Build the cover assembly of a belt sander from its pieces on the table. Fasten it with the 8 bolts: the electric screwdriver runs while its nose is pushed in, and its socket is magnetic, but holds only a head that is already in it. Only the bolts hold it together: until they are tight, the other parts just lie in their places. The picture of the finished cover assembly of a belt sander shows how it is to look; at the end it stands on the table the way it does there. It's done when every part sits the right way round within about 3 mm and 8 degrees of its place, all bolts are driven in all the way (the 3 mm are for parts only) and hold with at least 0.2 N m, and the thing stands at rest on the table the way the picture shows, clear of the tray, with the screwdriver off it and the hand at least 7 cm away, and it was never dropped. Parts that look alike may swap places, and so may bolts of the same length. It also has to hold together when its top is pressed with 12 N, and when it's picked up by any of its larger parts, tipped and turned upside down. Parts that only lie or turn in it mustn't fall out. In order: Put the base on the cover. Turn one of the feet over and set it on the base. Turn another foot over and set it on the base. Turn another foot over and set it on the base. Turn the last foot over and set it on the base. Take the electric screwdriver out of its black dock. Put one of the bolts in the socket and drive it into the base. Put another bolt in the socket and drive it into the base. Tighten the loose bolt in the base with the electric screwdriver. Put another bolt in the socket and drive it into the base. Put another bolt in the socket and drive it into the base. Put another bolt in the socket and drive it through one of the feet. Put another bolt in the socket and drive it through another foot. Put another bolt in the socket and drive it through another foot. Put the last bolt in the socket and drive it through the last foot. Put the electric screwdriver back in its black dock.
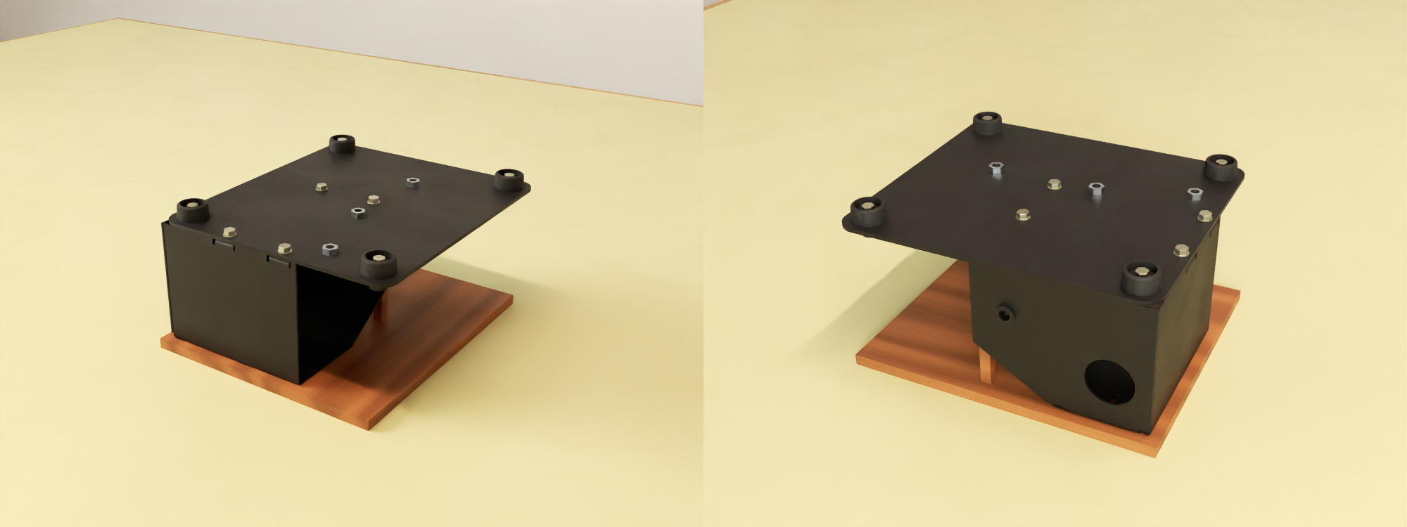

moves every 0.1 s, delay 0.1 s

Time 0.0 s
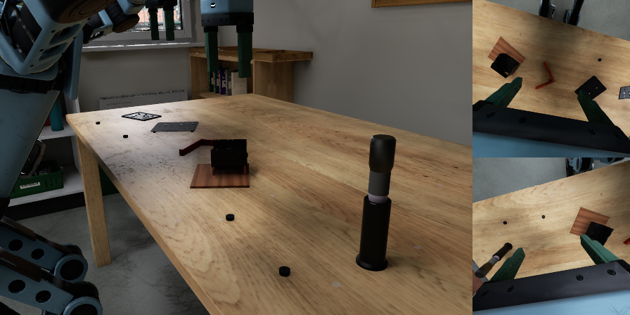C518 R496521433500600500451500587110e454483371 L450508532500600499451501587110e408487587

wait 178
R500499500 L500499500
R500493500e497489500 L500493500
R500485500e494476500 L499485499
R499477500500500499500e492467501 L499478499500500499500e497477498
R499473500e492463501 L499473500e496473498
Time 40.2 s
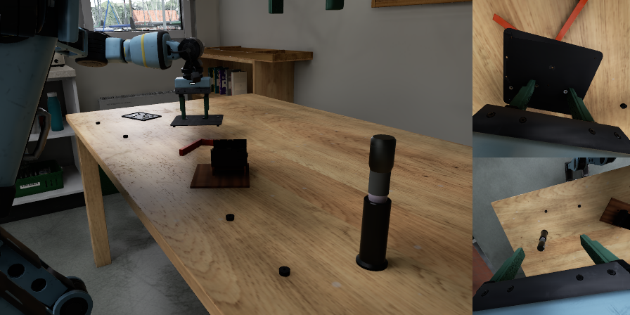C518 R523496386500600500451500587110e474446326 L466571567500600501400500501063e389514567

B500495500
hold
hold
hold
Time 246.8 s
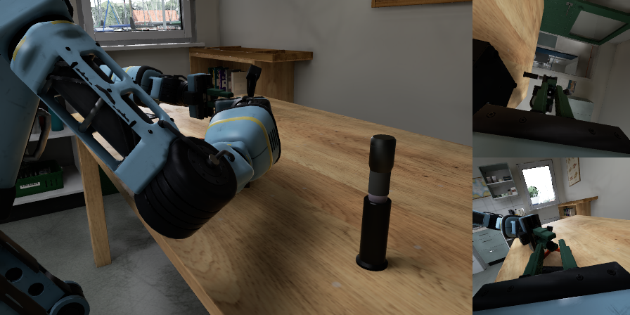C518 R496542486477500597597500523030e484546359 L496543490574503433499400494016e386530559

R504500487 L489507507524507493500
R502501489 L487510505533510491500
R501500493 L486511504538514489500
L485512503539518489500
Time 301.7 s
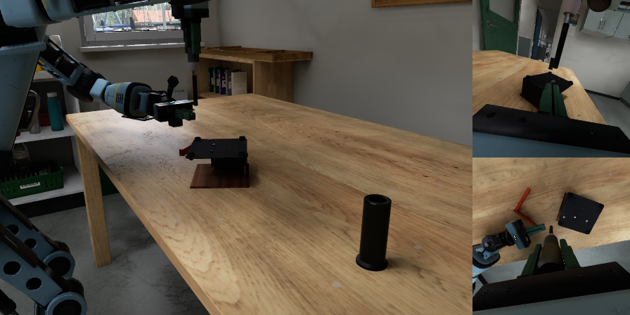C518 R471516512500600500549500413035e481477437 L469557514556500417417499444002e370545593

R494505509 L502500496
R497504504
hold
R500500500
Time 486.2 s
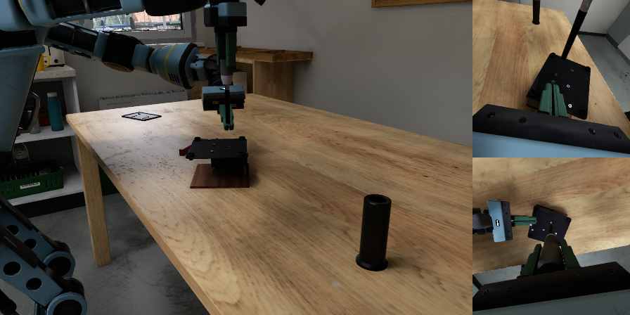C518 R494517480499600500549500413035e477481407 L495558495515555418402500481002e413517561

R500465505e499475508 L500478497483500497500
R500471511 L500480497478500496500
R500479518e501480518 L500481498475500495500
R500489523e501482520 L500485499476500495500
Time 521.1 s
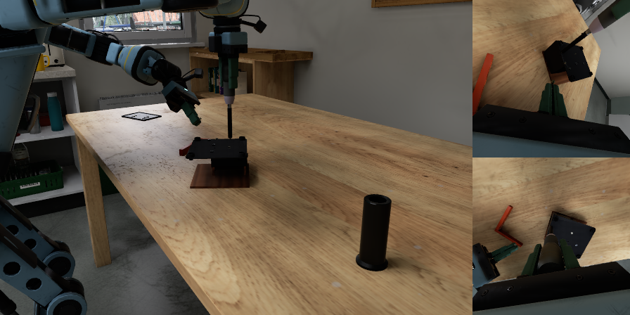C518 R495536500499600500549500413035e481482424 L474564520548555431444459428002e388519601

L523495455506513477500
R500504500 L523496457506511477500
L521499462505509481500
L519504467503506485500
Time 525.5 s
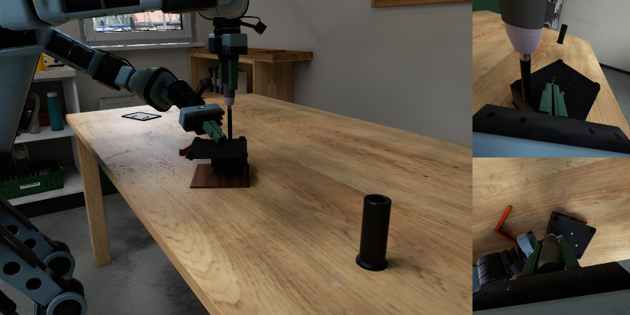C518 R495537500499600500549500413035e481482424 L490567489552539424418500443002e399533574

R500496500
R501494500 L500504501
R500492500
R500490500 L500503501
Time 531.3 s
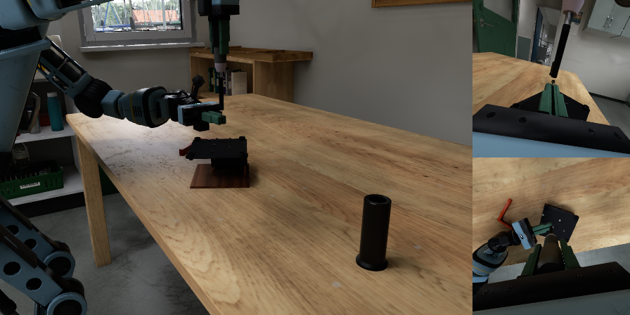C518 R490515489499600500549500413035e478474414 L490554488557500418418500443003e388551562

L499496500
L499496500
L500495500500500500509
L500495500
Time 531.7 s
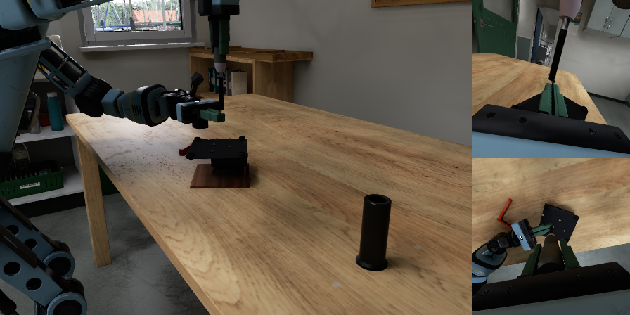C518 R490515489499600500549500413035e478474414 L490553488557500418418500443003e388551563

L501495501
hold
L502498501
L502497501
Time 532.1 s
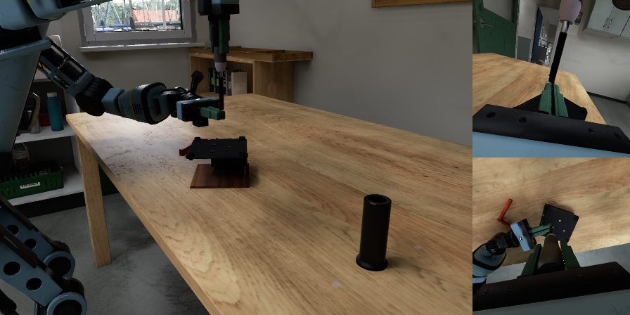C518 R490515489500600500549500413035e478474414 L490551488557500418418500443003e388550564

L501495501
L500495501
hold
hold
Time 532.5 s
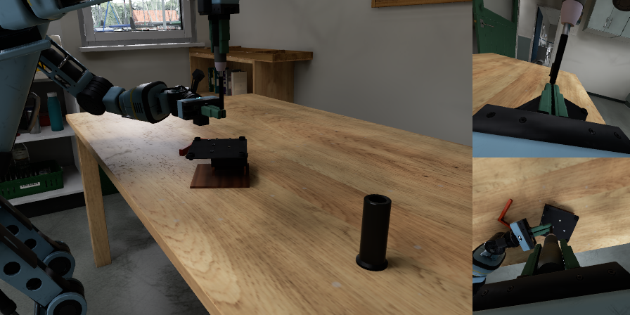C518 R490514489500600500549501413035e478473414 L490550489557501418418500443003e389549565

L500497500
hold
hold
L499498499
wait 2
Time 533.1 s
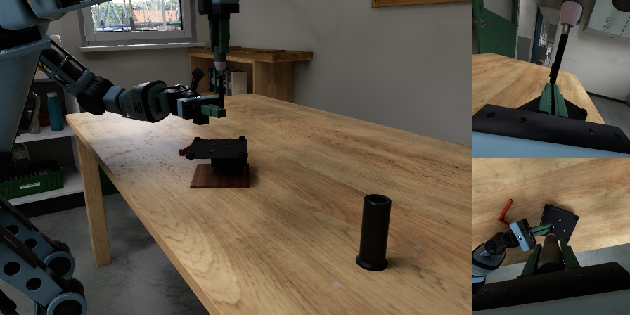C518 R490514489499600500549500413035e478473414 L490550488557501418418500443003e389549565

L500498499
hold
L501499500
L501501501
L500502501
L500502500
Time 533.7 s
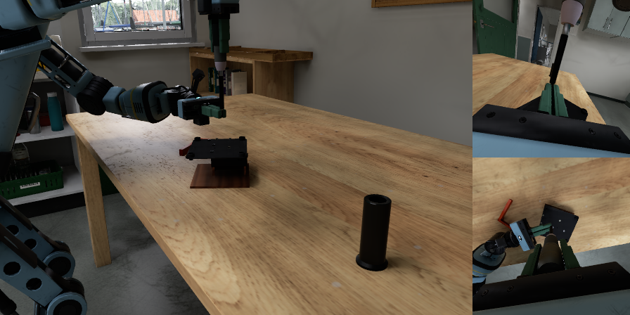C518 R490514489500600500549500413035e478473414 L491551489557500418418500443003e389550564

hold
hold
hold
hold
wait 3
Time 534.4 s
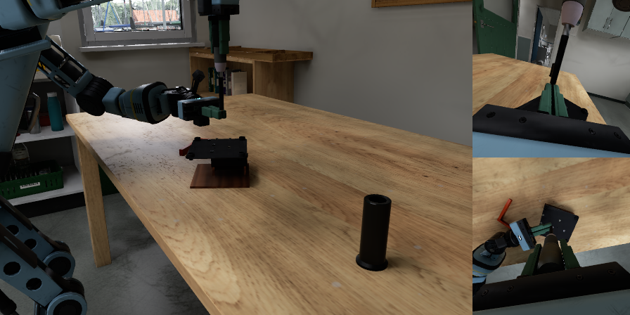C518 R490515489499600500549500413035e478474414 L491551488557500418418500443003e389550564

L500501500
L500502500
L500503500
L500503500
L500502500
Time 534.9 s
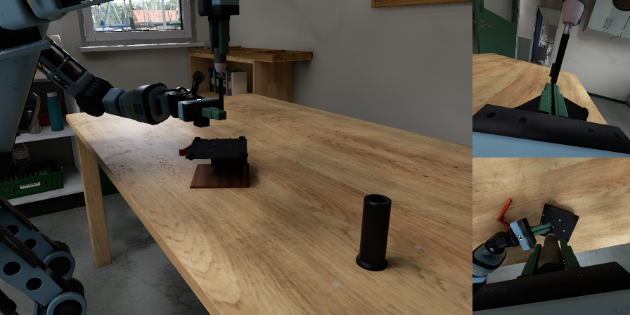C518 R490515489499600500549500413035e478474414 L491552489557500418418500443003e388550563

hold
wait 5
L500501500500500500490
hold
L499502500
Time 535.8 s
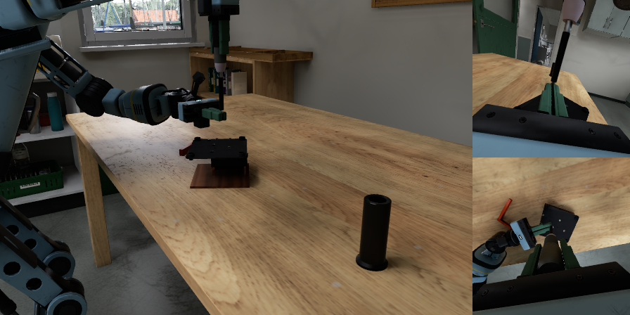C518 R490515489499600500549500413035e478474414 L491552489557500418418500443002e388550563

L499502500
L500503500
L500502500
hold
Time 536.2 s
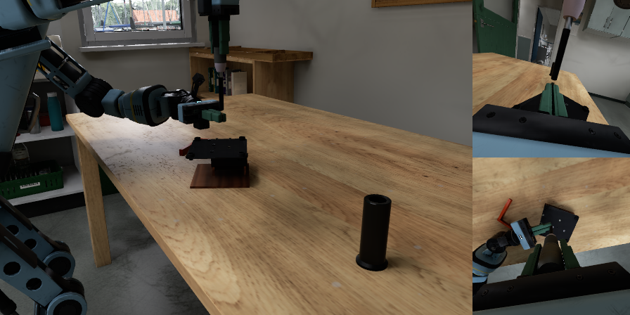C518 R490515489499600500549500413035e478474414 L491554488557500418418500443002e388551562

L500501500
hold
hold
hold
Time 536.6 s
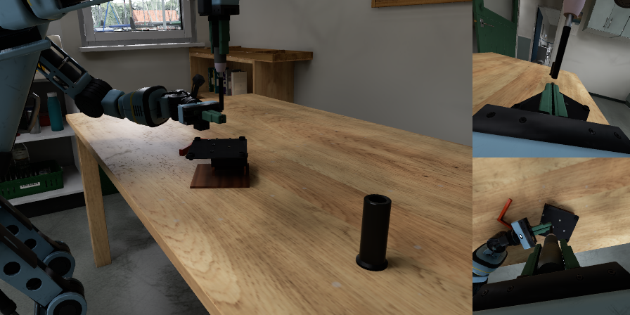C518 R490515489499600500549500413035e478474414 L491554488557500418418500443002e388551562

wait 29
L500500500500500500509
L500499501
L501498501
L502497501
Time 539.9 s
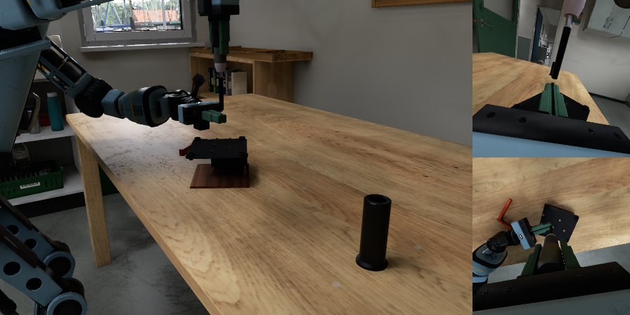C518 R490515489499600500549500413035e478474414 L491553489557500418418500443003e388551562

L502496501
L501496501
L500498501500500500509
L499498500
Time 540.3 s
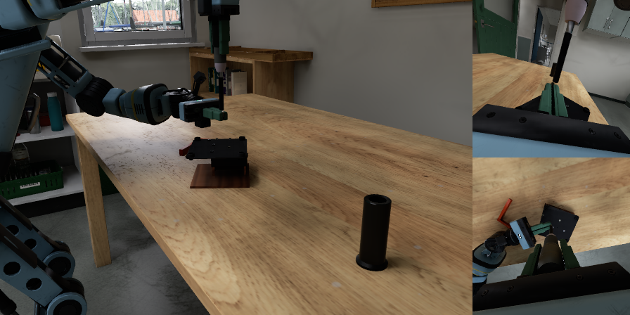C518 R490515489499600500549500413035e478474414 L491552489557500418418500443003e389550563

L499497500
hold
L499498499
L498498498
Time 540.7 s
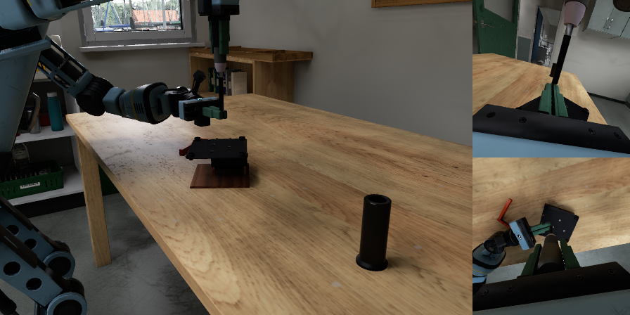C518 R490515489499600500549500413035e478474414 L491551489557500418418500443003e389550564

L498497499
L499497499
L499495499
L500495499
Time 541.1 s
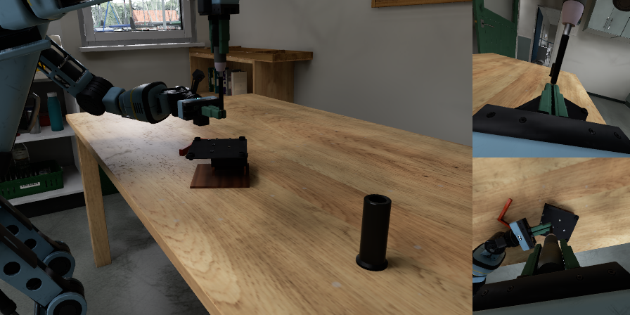C518 R490514489499600500549500413035e478474414 L490551488557501418418499443003e389549565

hold
hold
L501497500
hold
L500497501
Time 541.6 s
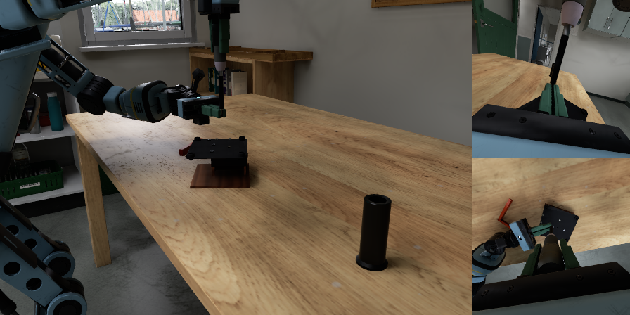C518 R490514489500600500549500413035e478473414 L491550489557501418418500443003e389549565

L499498501
hold
L499498500
L499498499
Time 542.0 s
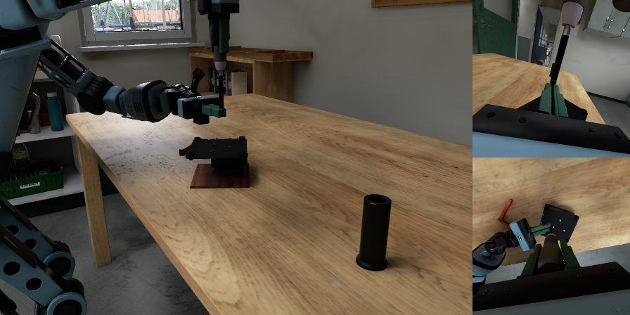C518 R490514489499600500549501413035e478473414 L491550489557501418418500443003e389549565

L499498499
L499498499
L499498498
hold
L500498499
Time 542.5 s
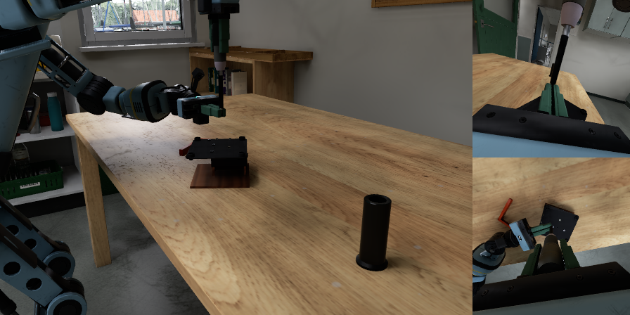C518 R490514489499600500549500413035e478473415 L490550488557501418418500443003e389549565

L501498499
hold
L501498500
hold
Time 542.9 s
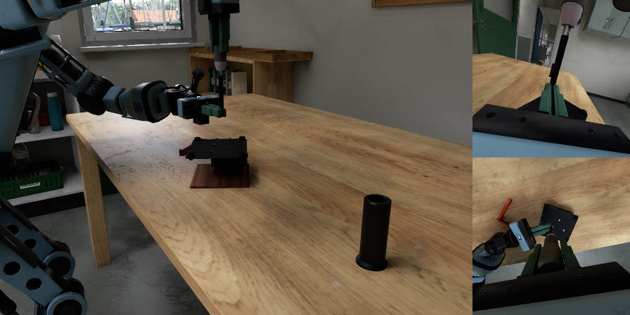C518 R490514489499600499549500413035e478473415 L491550488557501418418500443003e389549564

L501498500
L501499500
R499503500 L501499501
L499500501
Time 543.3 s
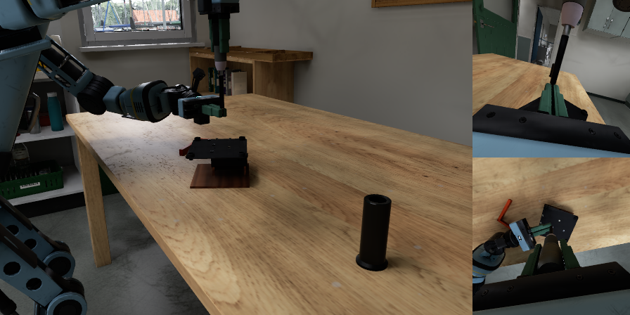C518 R490514489500600500549500413035e478473414 L491550488557501418418500443003e389549564

L498501500
L499502500
L499501500
L499501500
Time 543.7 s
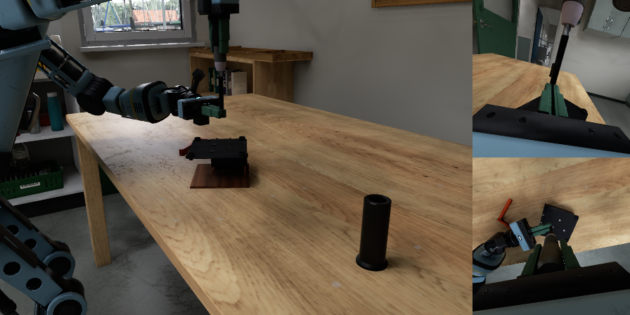C518 R490514489500600500549500413035e478474414 L491551489557500418418500443003e389550564

hold
L500500500
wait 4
L500501500
L500502500
